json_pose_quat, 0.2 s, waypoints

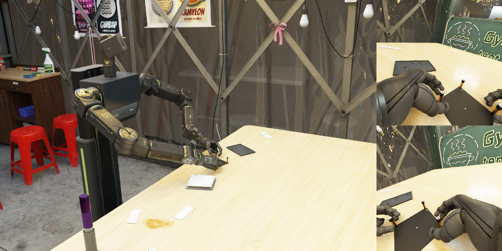R 571 150 22, -23 75 -62, 96 29 0, 24, tips 13 21 104, 20 57 105, 5 58 105, -8 34 55, -18 33 50. L 515 256 23, 62 -48 -62, -61 -79 0, 24, tips 13 -21 105, 20 -58 105, 5 -57 105, -8 -34 56, -18 -33 50. Base. Camera 1543 -1431 837, -55 77 -31, 82 57 -5
{"right": {"position": [0.571, 0.150, 0.022], "rotation": [0.351, -0.536, -0.723, -0.259], "gripper": 0.024, "thumb": [0.013, 0.021, 0.104], "index": [0.020, 0.057, 0.105], "middle": [0.005, 0.058, 0.105], "ring": [-0.008, 0.034, 0.055], "little": [-0.018, 0.033, 0.050]}, "left": {"position": [0.515, 0.256, 0.023], "rotation": [0.142, 0.851, -0.290, 0.415], "gripper": 0.024, "thumb": [0.013, -0.021, 0.105], "index": [0.020, -0.058, 0.105], "middle": [0.005, -0.057, 0.105], "ring": [-0.008, -0.034, 0.056], "little": [-0.018, -0.033, 0.050]}, "base": [0.000, 0.000, 0.000]}

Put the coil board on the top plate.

{"right": {"gripper": 0.018, "thumb": [0.013, 0.025, 0.104], "index": [0.020, 0.053, 0.105], "middle": [0.005, 0.054, 0.105], "ring": [-0.009, 0.033, 0.055], "little": [-0.017, 0.033, 0.050]}, "left": {"gripper": 0.017, "thumb": [0.013, -0.026, 0.105], "index": [0.020, -0.054, 0.105], "middle": [0.005, -0.054, 0.105]}}
